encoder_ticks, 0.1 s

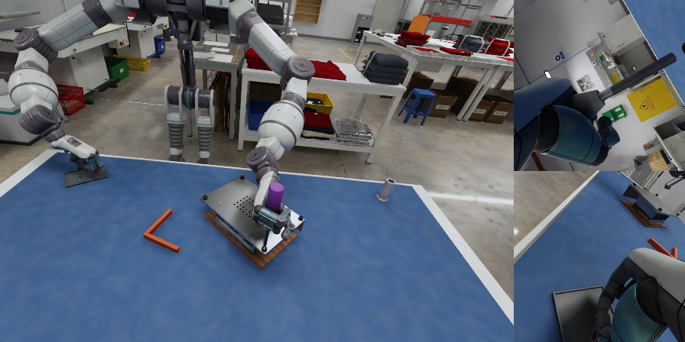R joints 43 56 -63 94 94 -51 -65, 544 -258 780, 2 -1 -100, 11 99 0, 0, tips 24 50 133, 28 66 135, 9 56 79. L joints 63 47 -77 67 -48 -39 42, 927 527 1004, 65 76 -3, -76 65 -8, 0, tips 48 -74 129, 29 -47 85, 7 -47 83. Torso joints 568. Base. Camera 1327 406 1461, -80 2 -60, -5 99 10
2535,2685,1335,3119,3122,1469,1304,0,24,50,133,28,66,135,9,56,79,2760,2587,1172,2807,1505,1609,2521,0,48,-74,129,29,-47,85,7,-47,83,568,0,0,2048

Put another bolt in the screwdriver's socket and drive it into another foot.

2545,2662,1331,3083,3146,1417,1229,0,25,54,131,29,63,133,9,56,78,2760,2590,1172,2811,1512,1611,2518,0,46,-78,128,31,-56,70,7,-57,72,568,0,0,2048
